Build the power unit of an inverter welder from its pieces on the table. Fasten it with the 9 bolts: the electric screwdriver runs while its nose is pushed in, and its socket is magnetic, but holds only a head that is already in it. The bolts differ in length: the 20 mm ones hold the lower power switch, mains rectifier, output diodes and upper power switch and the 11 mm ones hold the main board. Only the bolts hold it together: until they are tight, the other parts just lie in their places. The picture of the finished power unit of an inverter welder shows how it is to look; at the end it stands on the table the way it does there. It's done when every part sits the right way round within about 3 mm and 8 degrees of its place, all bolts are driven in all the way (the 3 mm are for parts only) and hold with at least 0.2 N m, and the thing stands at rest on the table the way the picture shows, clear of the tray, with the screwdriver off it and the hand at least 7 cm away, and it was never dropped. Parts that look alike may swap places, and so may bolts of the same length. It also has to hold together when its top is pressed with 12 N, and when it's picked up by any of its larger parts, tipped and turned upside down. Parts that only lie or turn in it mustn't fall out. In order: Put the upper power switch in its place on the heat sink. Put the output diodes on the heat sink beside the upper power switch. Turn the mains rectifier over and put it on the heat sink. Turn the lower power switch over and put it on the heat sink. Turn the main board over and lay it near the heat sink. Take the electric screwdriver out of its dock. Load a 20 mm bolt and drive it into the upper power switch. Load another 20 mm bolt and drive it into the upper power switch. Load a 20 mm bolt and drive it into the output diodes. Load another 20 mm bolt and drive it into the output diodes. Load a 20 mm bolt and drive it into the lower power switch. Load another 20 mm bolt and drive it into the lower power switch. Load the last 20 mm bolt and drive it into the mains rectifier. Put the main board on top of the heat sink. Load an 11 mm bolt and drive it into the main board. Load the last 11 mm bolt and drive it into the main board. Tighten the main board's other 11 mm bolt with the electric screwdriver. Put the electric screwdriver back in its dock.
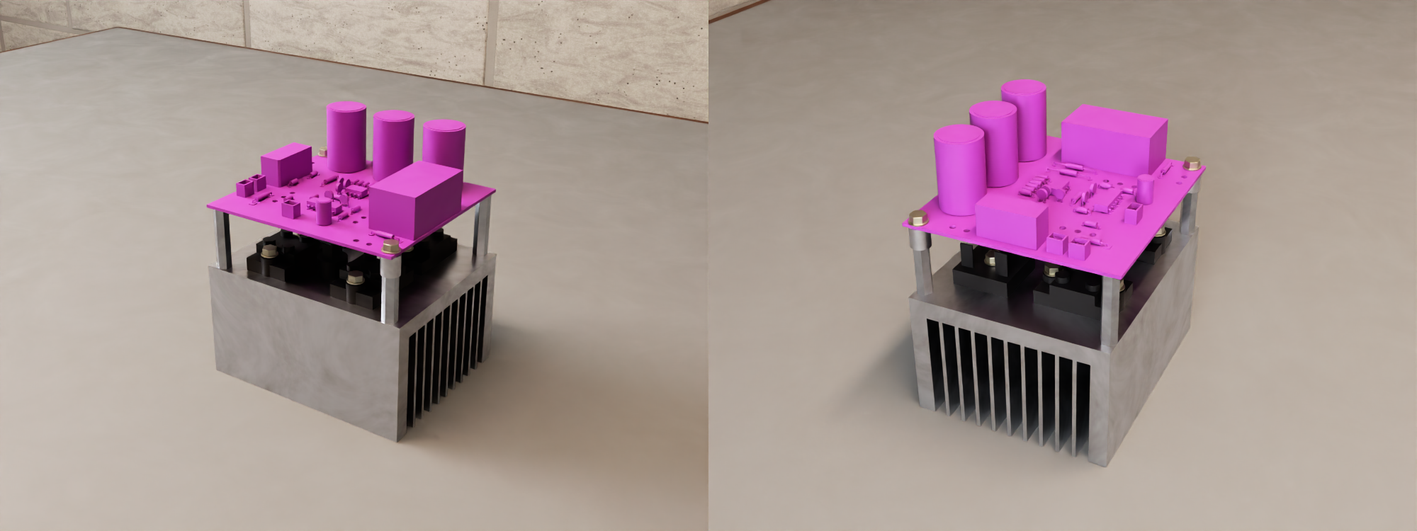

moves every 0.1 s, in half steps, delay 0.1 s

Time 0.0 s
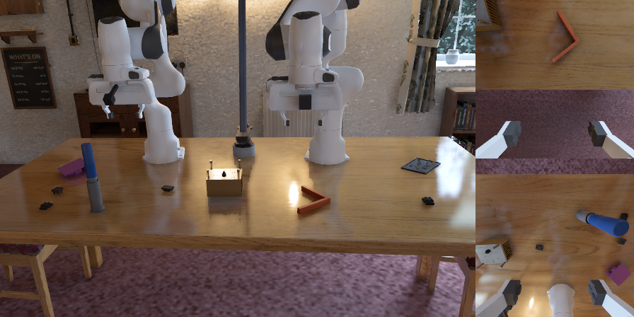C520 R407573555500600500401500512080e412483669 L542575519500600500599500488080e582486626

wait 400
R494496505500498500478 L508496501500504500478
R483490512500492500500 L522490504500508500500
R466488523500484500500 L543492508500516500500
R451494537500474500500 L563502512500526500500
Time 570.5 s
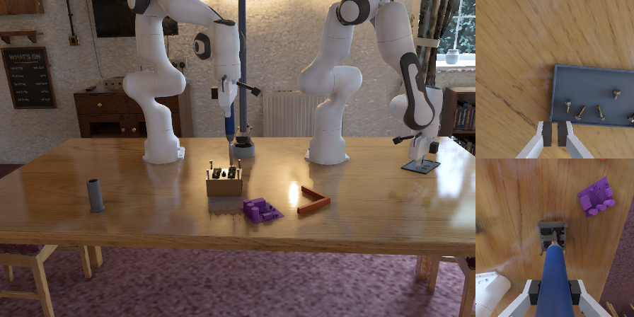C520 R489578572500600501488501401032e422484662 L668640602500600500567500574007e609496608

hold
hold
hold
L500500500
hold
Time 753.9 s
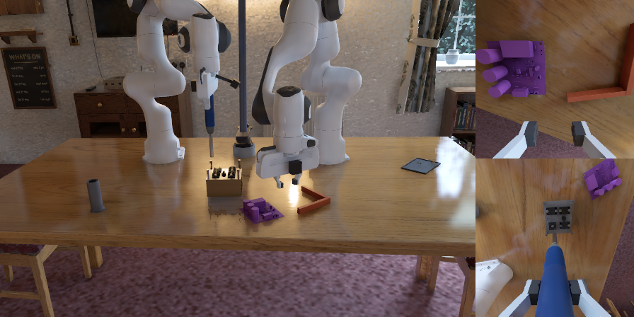C520 R465571577500600500488500401032e416484682 L532625528500600500592500539040e562497610

R401482458
R401482458 L492494499
R400484460 L482484500
R400482460 L460486500
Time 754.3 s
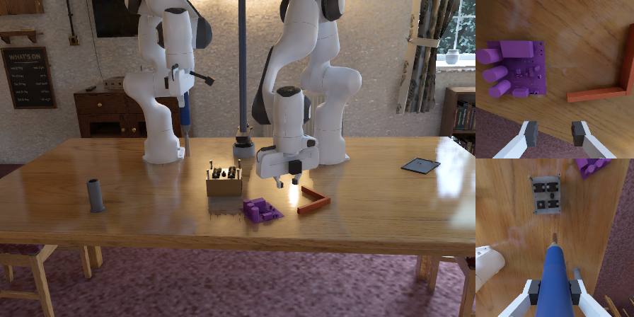C520 R447567569501600500488500401032e415484681 L531624528500600500592500539040e562497611

R402482462 L434502499
R406482461 L417526498
R410484461 L413540497e444540479
R420486466 L425544495
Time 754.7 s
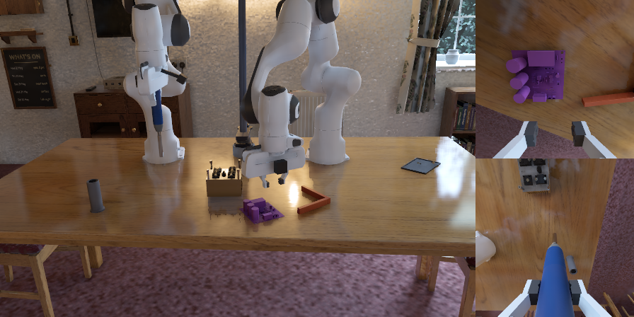C520 R424564560501600500488500401032e413484677 L515627527500600500592500539040e554502608

R433488472 L436536498500502500500
R452488481 L455524496
R469492487 L468516499
R483494492 L486510499
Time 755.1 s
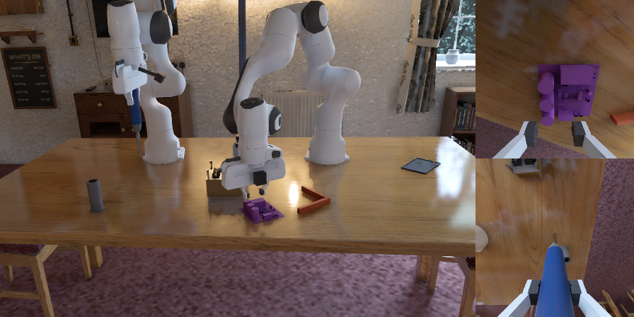C520 R413562556501600500488500401032e412483673 L505633527500600501592499538040e548508606

L494502499
hold
hold
hold
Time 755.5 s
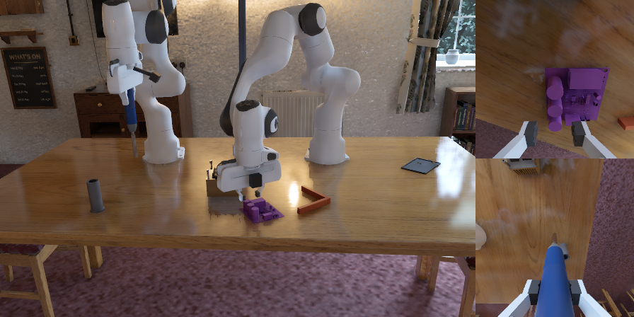C520 R412562555500600500488500401032e412483673 L503633527500600500592500538040e547508606

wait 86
L500502500
L500514500
L500528500
L500540500
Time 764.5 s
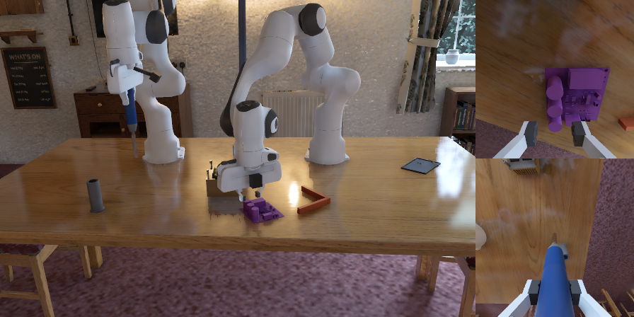C520 R412562555500600500488500401032e412483673 L503635527500600500592500538040e546510604

L500544500
L500540500
L500528500
L500512498
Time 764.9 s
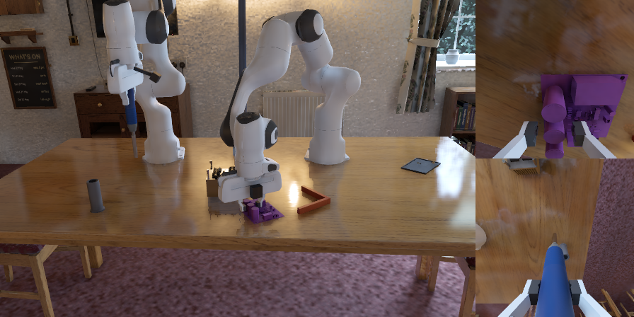C520 R412562555500600500488500401032e412483673 L503644527500600500592500538040e544514601

hold
L500500500
L500500502500500500460
hold
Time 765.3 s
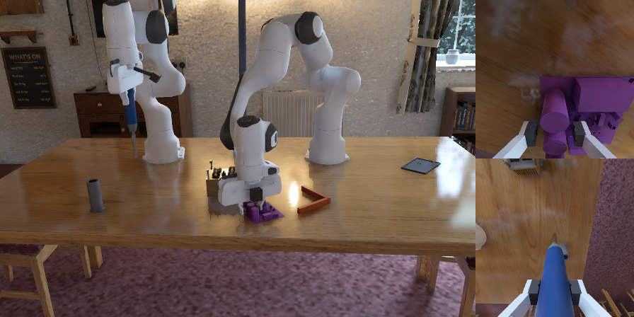C520 R412562555500600500488500401032e412483673 L503645527500600500592500538040e544515601

hold
hold
L500498500
L500484500
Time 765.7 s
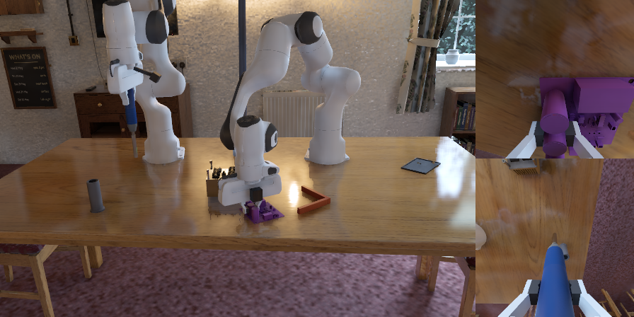C520 R412562555500600500488500401032e412483673 L503645527500600500592500538021e544515601

L498466500500504500500
L496446504500514500500
L495438513500524500500
L493436515500532500500
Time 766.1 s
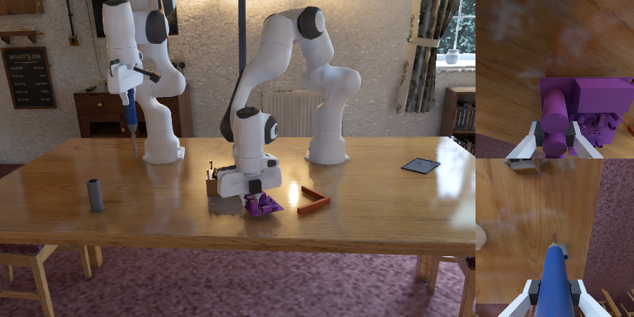C520 R412562555500600500488500401032e412483673 L503635528500600500596500529021e548509605

L494446519500536500500
L494456521500536500500
L492462523502536500500
L489466527502536498500
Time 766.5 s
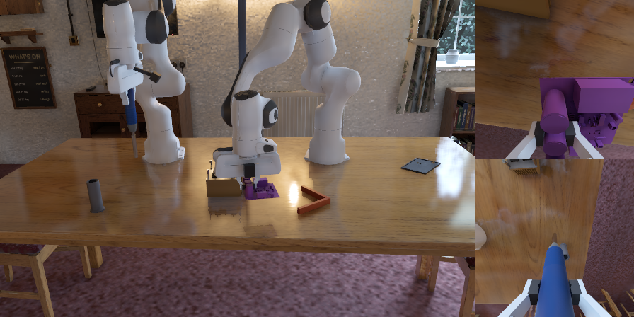C520 R412562555500600500488500401032e412483673 L501625532500600500600500502021e553502609

L489468529500536498500
L487474533500536500500
L487476535500536500500
L488482537502536500500
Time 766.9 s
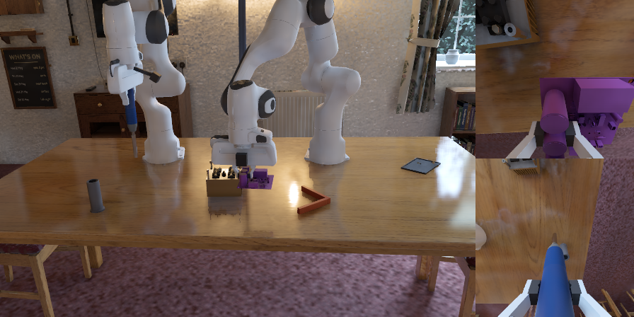C520 R412562555500600500488500401032e412483673 L499619539500600500597500475021e556498614

L486482540500538500500
L486484540500538500500
L486484542500536500500
L486488542502536500500
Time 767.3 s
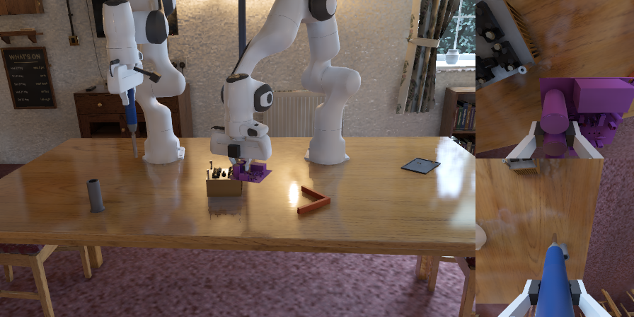C520 R412562555500600500488500401032e412483673 L496616548500600500586500449021e559495618

L484490544502536500500
L484490544500536500500
L484490546500536500500
L482490546500536500500
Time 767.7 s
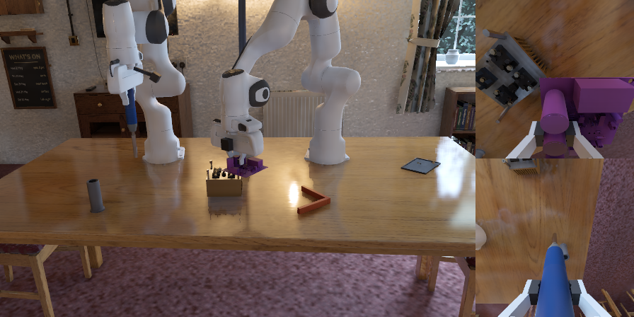C520 R412562555500600500488500401032e412483673 L493614557500600500569500428021e561492622

L484492546500536498500
L484494546500536500500
L486496546502536500500
L484496546500536500500
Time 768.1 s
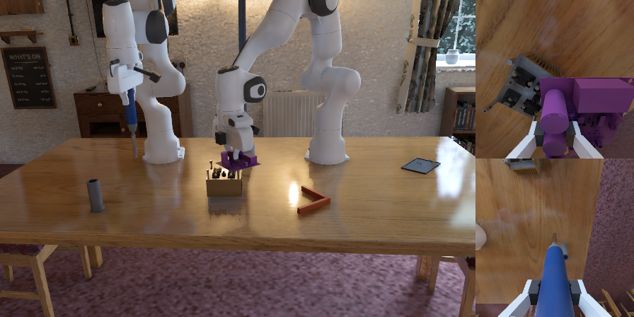C520 R412562555500600500488500401032e412483673 L489613567500600500547500412021e563491625

L484498544500538500500
L484502544500538500500
L486504542500536500500
L486506540500534500500
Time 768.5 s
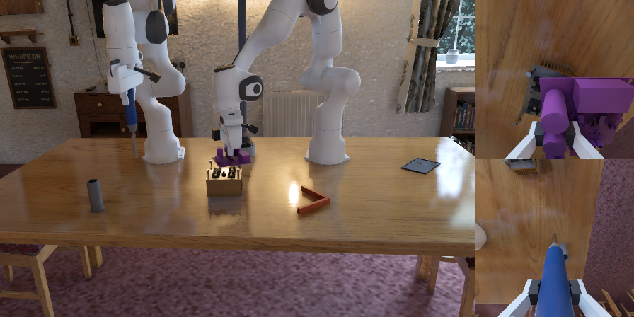C520 R412562555500600500488500401032e412483673 L486613577500600500517500401021e563490628

L486510538500532500500
L489510531500528500500
L490512525500524500500
L496510517500516500500
